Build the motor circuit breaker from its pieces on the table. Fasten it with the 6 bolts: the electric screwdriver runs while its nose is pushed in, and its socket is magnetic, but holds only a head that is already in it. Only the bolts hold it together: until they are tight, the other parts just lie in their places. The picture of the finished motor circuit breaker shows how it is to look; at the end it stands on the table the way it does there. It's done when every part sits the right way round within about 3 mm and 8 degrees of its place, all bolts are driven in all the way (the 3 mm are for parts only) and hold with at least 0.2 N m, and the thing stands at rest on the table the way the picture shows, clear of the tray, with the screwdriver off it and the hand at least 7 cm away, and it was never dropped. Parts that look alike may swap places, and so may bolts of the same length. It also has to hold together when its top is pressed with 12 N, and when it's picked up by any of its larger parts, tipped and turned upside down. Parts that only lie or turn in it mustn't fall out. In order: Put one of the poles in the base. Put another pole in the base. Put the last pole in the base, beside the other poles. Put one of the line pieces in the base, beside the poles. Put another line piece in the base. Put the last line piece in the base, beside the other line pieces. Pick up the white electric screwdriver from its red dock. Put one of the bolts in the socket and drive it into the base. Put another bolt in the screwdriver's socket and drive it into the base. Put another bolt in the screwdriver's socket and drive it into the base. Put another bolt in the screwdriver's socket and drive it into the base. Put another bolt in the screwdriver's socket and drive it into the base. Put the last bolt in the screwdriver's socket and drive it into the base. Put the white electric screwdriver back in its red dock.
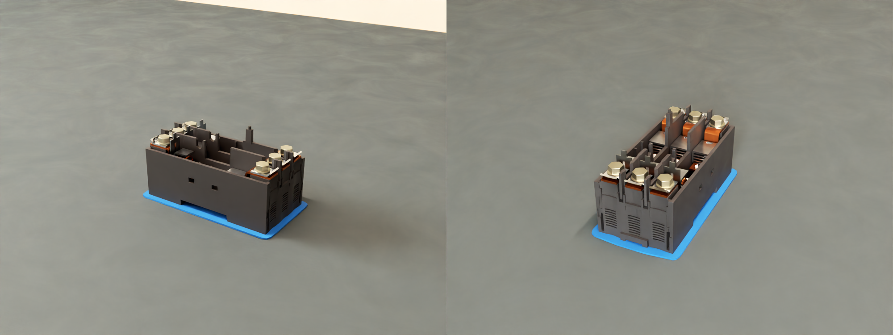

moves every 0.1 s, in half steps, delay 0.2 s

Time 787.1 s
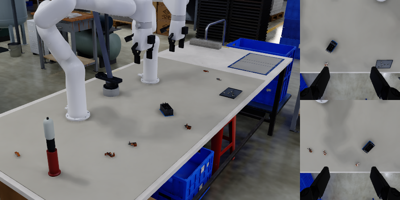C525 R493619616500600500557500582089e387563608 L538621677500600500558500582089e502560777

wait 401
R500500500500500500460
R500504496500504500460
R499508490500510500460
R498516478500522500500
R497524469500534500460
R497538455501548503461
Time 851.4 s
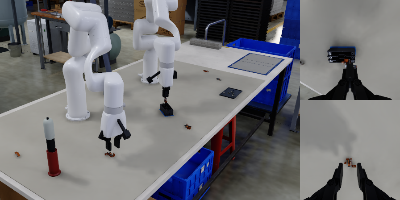C525 R464685531496600497423495436033e430563610 L523676647500600500471500596000e508562737

L500512500
L502508501
L502506501
L500504500
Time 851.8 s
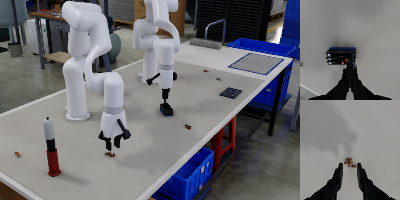C525 R464685531496600497423495436033e430563610 L523679647501600500471500596000e509562735

L500504500
L500504500
L500504500
L500506500
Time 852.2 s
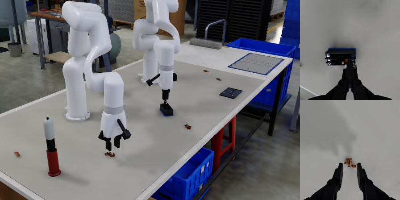C525 R464685531496600497423495436033e430563610 L523680647501600500471500596000e509562735

L500506500
L500506500
L500504500
L499506502
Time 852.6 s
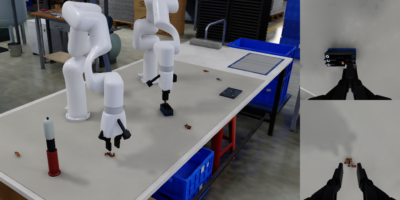C525 R464685531496600497423495436033e430563610 L523681647501600500471500596000e509563734

L499506502
L500506500
L501504498
L501504498
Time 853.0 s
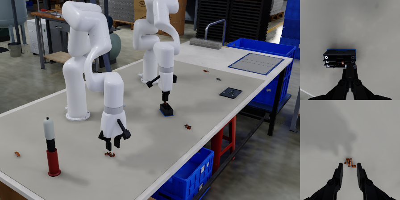C525 R464685531496600497423495436033e430563610 L523682647501600500471500596000e509563733

L500504500
L500504500
L500504500
L500506500
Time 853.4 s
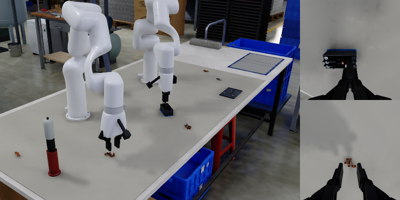C525 R464685531496600497423495436033e430563610 L523683647501600500471500596000e510563733

L500508500
L499510502
L499510502
L500508500
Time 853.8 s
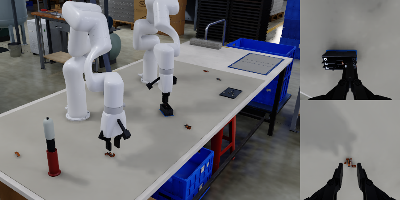C525 R464685531496600497423495436033e430563610 L523684647501600500471500596000e510563732

L500506500
L500504500
hold
L500500500
hold
